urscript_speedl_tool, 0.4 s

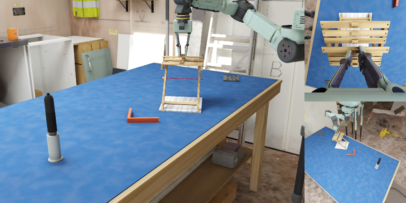R 141 281 1579, 1 100 -1, -99 1 17, 17. Base. Camera 529, 0 32 95, 100 1 0

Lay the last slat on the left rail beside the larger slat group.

speedl(in_tool([0.000, -0.004, 0.041, -0.01, 0.00, 0.01]), a=5)
rq_move(231)
set_base([0.000, 0.000, 0.000])
